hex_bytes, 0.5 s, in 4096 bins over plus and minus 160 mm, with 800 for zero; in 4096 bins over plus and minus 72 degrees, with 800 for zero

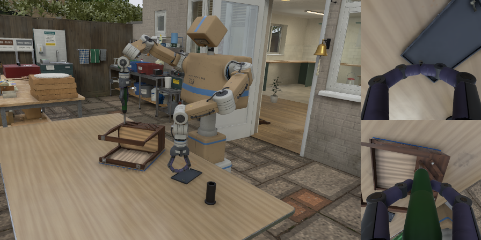R -316 358 1570, -1 100 0, 17 0 99, 23, tips 0 -19 145, 0 21 146. L 14 621 1218, -1 100 1, 98 1 21, 0, tips 0 6 129, 0 -6 130. Base. Camera 654, 1 28 96, 100 -4 0

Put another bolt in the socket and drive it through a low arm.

7FB8197298088067EDEFE8008008008008008008E281373B84F8C97D5FFF8008378268007BA833800800800
